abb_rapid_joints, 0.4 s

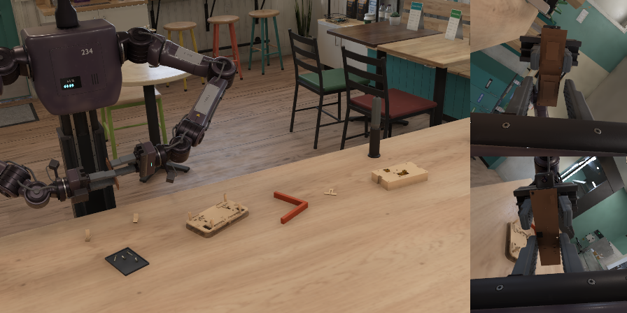R joints 38 47 -63 91 -26 46 159, 475 -12 961, 0 100 0, 50 0 87, 28. L joints 55 56 -90 103 0 39 -5, 449 7 975, 6 -100 -4, 50 0 87, 40. Torso joints 742. Base. Camera 1964 -264 1662, -84 37 -41, 42 90 -5
T_ROB_R: MoveAbsJ [38.5,47.2,-62.8,91.0,-26.4,46.0,159.2], vmax, fine, tool0;
T_ROB_R: g_MoveTo 27.6;
T_ROB_L: MoveAbsJ [54.9,56.2,-90.3,103.0,0.5,39.2,-5.2], vmax, fine, tool0;
T_ROB_L: g_MoveTo 40.0;
Set_torso [741.5];
Set_base [0.0,0.0,0.0];

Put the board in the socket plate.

T_ROB_R: g_MoveTo 17.9;
T_ROB_L: MoveAbsJ [54.4,55.5,-90.1,102.8,0.9,39.0,-5.1], vmax, fine, tool0;
